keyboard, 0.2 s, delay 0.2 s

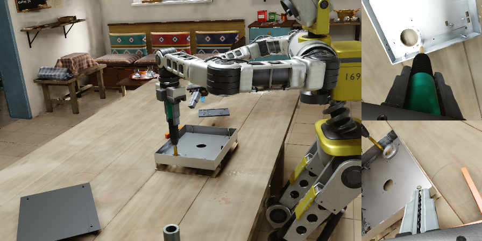R 9 512 1572, -42 60 -69, -71 26 65, 2. L -60 452 1244, 0 100 0, 57 0 -82, 31. Base. Camera 647, -3 34 94, 100 7 0

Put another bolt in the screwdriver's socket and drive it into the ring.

R> d11 r4 s30 k3 q6 j5 x2 L> x31
